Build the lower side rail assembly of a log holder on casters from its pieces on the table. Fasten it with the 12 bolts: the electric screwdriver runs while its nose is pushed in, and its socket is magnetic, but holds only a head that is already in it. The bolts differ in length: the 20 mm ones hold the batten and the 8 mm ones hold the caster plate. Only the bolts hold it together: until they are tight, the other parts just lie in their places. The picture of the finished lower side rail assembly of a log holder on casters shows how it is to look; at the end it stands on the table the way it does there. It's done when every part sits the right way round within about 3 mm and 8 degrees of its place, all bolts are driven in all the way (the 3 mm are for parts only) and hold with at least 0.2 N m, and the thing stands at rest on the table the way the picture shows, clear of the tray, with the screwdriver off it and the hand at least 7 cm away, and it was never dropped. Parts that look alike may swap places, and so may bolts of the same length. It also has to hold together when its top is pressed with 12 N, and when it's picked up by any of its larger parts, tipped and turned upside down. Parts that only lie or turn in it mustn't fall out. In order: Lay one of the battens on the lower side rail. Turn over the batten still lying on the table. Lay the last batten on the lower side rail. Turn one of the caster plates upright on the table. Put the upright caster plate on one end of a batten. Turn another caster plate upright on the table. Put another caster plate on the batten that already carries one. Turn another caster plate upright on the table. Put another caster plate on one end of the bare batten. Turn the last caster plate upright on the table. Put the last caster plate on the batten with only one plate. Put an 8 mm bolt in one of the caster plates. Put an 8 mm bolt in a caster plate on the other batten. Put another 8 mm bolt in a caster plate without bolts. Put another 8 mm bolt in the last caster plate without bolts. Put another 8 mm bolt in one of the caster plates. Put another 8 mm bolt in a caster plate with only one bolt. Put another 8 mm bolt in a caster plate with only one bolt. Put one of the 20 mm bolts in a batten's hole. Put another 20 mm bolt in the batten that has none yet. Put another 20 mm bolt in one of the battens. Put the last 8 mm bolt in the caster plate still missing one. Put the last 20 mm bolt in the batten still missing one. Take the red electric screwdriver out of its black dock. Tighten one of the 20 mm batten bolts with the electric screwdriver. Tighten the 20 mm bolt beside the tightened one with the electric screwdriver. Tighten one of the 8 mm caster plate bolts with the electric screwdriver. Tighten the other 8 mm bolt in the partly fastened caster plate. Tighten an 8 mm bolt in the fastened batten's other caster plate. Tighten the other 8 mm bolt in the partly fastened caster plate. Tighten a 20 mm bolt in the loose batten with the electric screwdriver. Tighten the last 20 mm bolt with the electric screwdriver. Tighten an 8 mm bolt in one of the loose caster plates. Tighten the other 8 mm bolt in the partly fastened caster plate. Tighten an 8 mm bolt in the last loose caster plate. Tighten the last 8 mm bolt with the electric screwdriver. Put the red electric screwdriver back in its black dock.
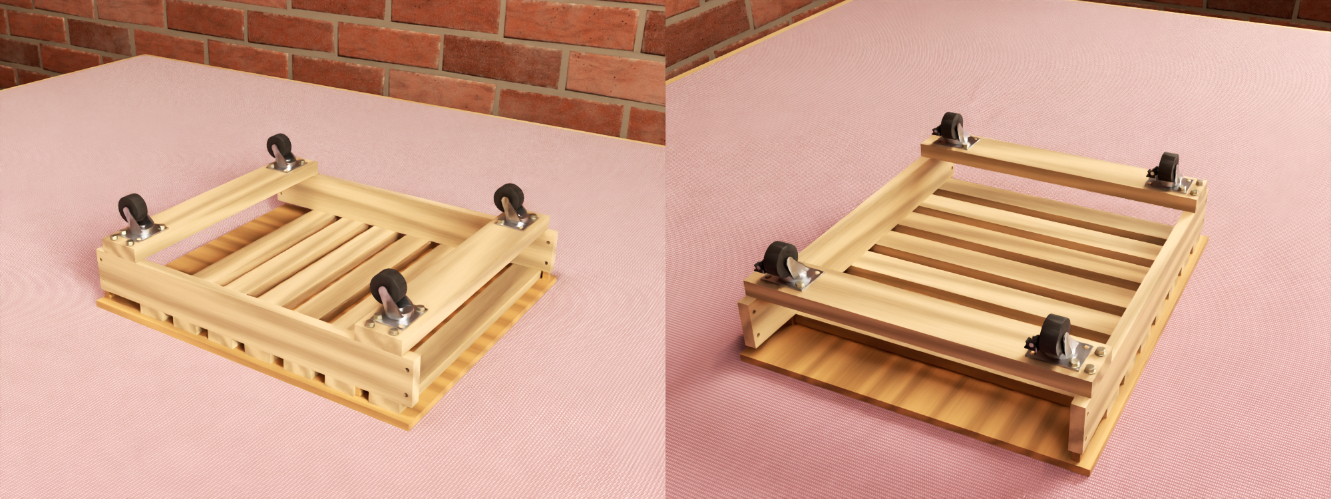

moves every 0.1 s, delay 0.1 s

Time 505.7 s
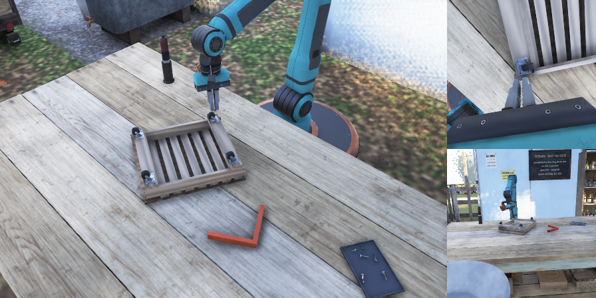C543 R492701516505599484405500470006

hold
hold
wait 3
R501499501499500500500
hold
hold
